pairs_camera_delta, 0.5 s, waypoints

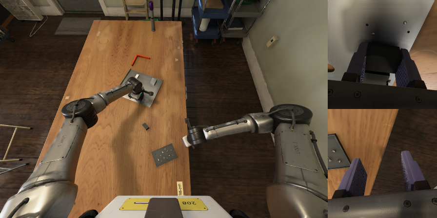R 152 188 657, 1 37 93, 91 -38 14, 56. L -183 -89 840, 0 37 93, -38 86 -34, 44. Base. Head 0 69. Camera 778, 0 -36 -93

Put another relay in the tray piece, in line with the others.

R: position x=+0 y=-1 z=+0 rotation rx=-0.3 ry=-0.1 rz=+0.1 | L: position x=-1 y=-1 z=-2 rotation rx=+0.2 ry=+0.0 rz=-0.5 grip=-10 | head pan=+0.8 tilt=+0.0
